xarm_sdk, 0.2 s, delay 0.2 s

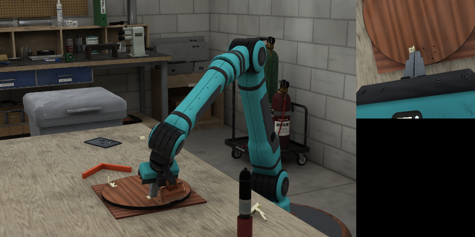R 681 302 54, 1 -50 -87, -100 2 -2, 0. Camera 1220 1724 644, -39 -89 -23, -91 41 -2
arm.set_servo_cartesian([680.8, 302.3, 54.4, -179.0, -29.7, -91.4])
arm.set_gripper_position(2)

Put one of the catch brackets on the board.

arm.set_servo_cartesian([680.1, 303.7, 46.2, -179.6, -29.5, -91.0])
